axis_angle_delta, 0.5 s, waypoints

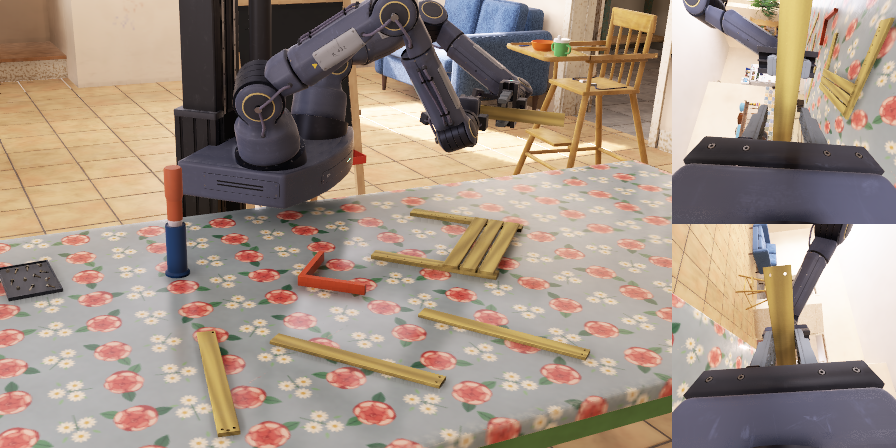R 462 160 980, -1 100 0, 0 0 100, 30. L 522 182 980, 0 -100 0, -1 0 -100, 46. Base. Camera 802 -1833 1446, -30 88 -36, 94 33 2

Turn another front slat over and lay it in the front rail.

right position: 0.0 0.0 0.0; rotation: 0.70 -0.69 0.18 0.1; gripper: 2.1
left position: 0.0 4.4 0.0; rotation: -0.37 0.22 -0.90 0.1
